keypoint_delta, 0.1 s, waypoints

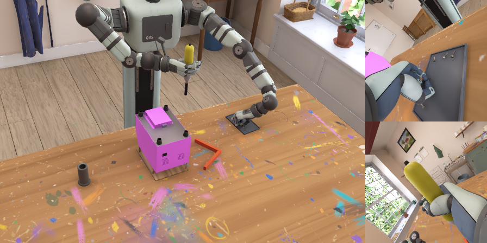R 119 811 1361, 94 -4 35, 35 -1 -94, 0, tips 11 46 97, 18 40 104, 3 35 102, -10 36 100. L 348 1219 1491, -11 99 1, 99 11 -12, 0, tips 15 -32 88, 16 -47 89, 6 -37 57, -8 -34 52. Base. Camera 1218, 4 63 78, 100 -7 0

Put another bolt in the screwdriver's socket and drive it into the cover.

R555464511499502504502501495t502516492i498482490m501496498r501498500 L499500499505501502496500504t500496500i500504500m500500497r500499497 B500501500
